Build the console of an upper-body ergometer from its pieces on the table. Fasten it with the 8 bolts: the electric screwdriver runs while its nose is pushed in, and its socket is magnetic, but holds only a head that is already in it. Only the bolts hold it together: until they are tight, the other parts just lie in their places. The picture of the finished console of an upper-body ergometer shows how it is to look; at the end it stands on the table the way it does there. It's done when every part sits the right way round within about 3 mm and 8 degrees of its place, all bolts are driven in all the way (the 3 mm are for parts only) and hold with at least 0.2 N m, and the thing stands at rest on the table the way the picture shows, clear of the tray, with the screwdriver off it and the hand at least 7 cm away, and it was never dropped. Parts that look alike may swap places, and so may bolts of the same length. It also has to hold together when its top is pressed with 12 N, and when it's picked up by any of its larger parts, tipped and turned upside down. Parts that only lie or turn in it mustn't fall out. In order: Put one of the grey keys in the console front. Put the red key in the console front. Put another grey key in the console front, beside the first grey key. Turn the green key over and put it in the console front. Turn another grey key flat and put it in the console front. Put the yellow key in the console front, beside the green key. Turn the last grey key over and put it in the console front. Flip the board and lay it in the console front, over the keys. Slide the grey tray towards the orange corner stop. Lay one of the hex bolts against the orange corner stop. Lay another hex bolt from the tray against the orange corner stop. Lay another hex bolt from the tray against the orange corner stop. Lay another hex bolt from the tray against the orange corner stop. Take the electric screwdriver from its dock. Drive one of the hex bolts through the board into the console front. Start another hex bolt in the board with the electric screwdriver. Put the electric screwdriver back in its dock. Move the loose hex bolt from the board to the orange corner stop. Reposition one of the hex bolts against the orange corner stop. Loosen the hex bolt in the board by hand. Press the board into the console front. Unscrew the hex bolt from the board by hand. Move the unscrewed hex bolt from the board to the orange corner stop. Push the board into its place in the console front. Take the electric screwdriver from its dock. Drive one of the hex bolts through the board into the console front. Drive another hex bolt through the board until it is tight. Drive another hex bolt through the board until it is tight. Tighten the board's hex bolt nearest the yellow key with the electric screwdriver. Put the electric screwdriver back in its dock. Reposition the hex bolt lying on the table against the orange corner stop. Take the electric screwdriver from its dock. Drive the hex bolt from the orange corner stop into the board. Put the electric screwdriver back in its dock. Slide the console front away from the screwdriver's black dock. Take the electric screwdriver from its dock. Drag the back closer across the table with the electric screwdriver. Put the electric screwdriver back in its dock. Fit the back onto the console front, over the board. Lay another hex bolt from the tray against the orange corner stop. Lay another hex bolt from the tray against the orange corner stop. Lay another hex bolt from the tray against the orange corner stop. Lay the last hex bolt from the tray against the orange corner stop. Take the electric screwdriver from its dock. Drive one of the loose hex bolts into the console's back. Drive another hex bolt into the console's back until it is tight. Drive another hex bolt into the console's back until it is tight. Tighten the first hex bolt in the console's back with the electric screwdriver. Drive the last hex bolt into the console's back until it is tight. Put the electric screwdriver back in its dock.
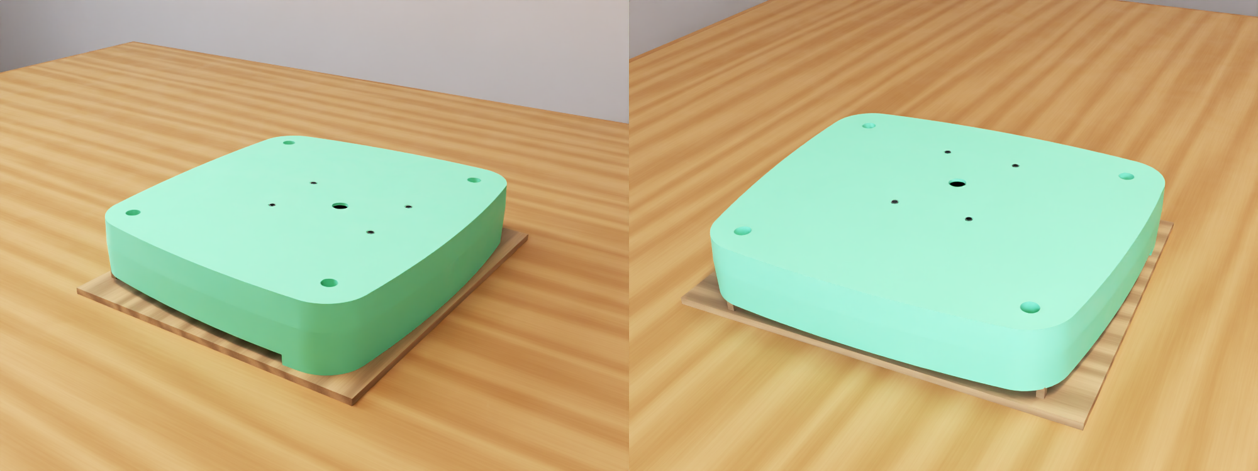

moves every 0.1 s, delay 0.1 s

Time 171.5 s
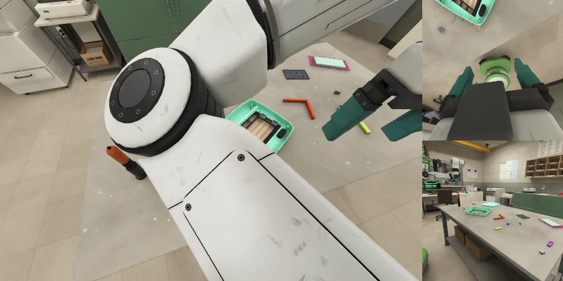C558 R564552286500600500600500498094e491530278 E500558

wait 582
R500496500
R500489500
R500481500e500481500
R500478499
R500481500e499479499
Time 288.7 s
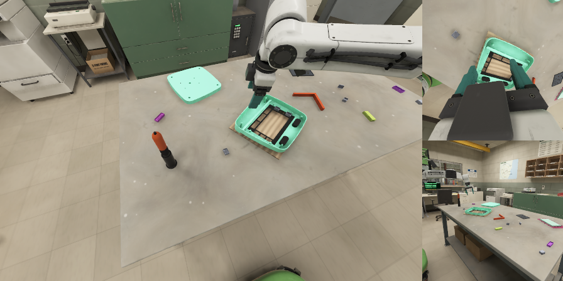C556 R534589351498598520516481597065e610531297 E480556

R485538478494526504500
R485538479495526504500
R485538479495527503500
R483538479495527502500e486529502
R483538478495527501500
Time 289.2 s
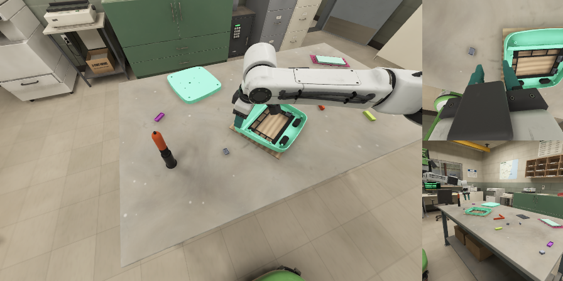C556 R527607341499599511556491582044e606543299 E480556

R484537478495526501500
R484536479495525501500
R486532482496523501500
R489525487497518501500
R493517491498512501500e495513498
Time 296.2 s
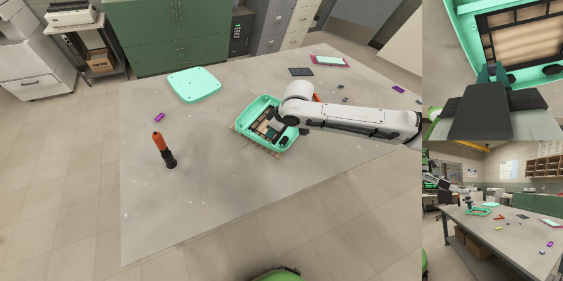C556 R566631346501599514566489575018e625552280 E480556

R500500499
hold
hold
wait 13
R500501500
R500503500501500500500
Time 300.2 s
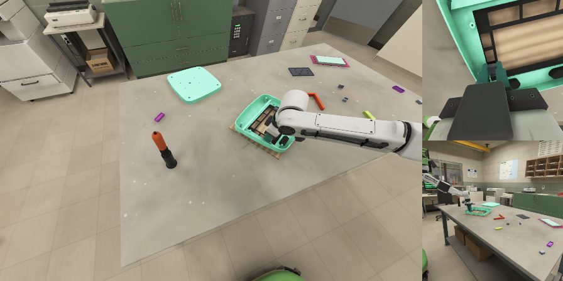C556 R566636345502599516566486574018e624556278 E480556

R501500498499500500500
R501501498498500500500
R500501499497500500500
R500502499496500500500
R500502499495500500500
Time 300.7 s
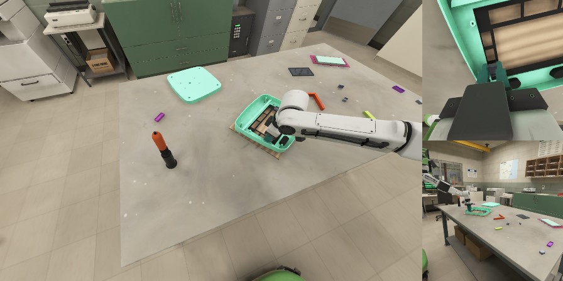C556 R566637345502599515566488574018e624556278 E480556

R500502499495500501500
R500502500495500501500
R500502500495500501500
R500502500495500500500
R500502500496500500500
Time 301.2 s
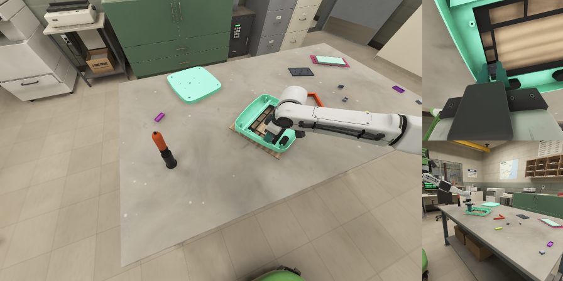C556 R566637345501600506566495575018e622555281 E480556

R500502500496500500500
R500502500496500501500
hold
R500502500
hold
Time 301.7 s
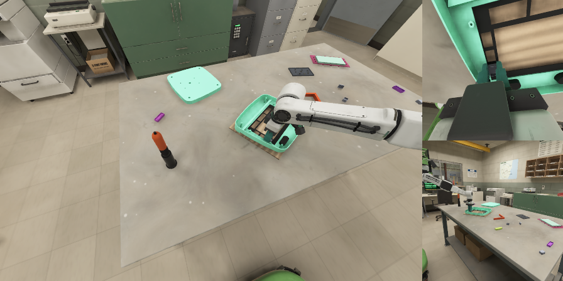C556 R566637345500600499565500576018e620554283 E480556

hold
R500502500500500500515
R500502500500500500507
hold
hold
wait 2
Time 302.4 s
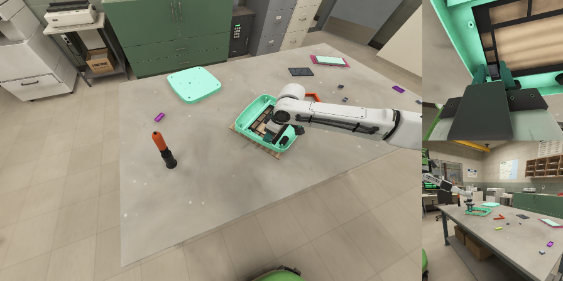C556 R566638345500600499565500576028e620554283 E480556

hold
hold
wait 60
R500492500
R499481500500500500519
R491473500500495500500
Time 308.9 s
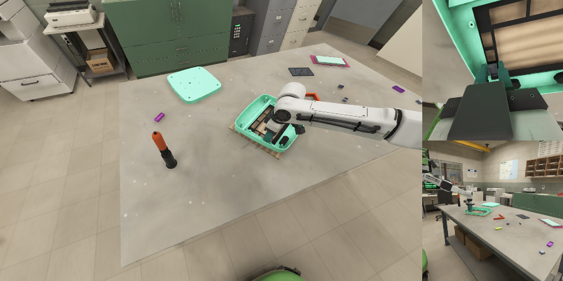C556 R566634345500600500565500576025e621553283 E480556

R478472499500487500500e495480513
R466477499500479500500
R457487498499473500500
R452495499499470500500
R450498500500469500500
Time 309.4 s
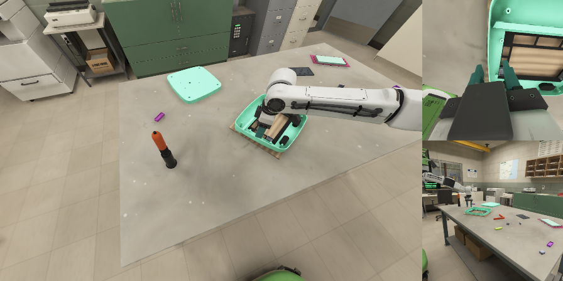C556 R548625344501600499532501595044e613546293 E480556

R450498501500469501500e468495524
R451498500500469501500
R451498499500469501500
R450499498500469500500
R450499498500469500500e461496519
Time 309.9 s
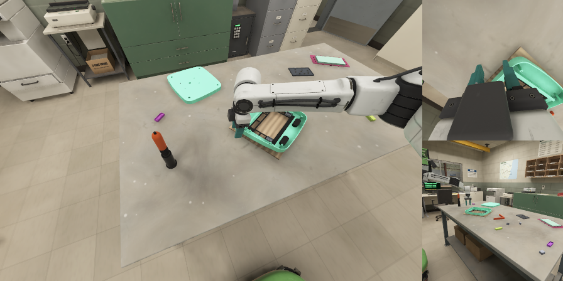C556 R522625344500600499476501597044e595545304 E480556

R452499499500469501500
R452498500500469501500
R452497500500469501500
R452497499501470500500e457495511
R453497500501471500500
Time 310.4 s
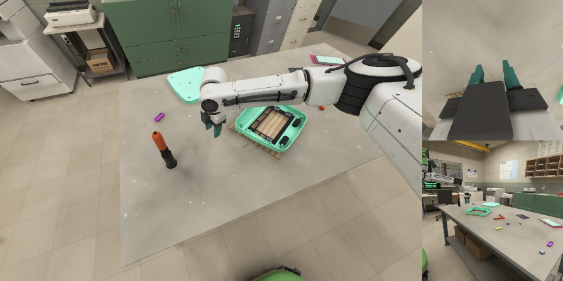C556 R500624344500600499432501573044e578544311 E480556

R460497500500475501500
R471498500500481501500
R484498501501489500500
R493499500
hold
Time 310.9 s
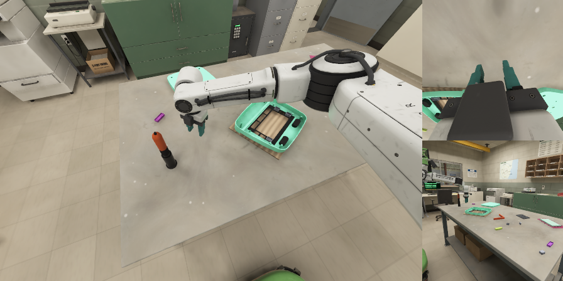C556 R484622345500600500411500545044e561542315 E480556

hold
R500500500
hold
B502502500
B507504500
B512508500
B517511500
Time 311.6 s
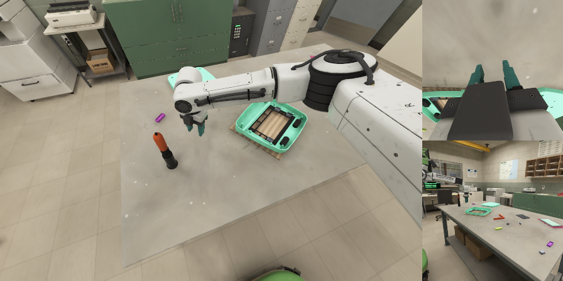C556 R482622346500600500411500546044e559542317 E480556

B522514499
B526517499
B529519500
B532521500
B535523500
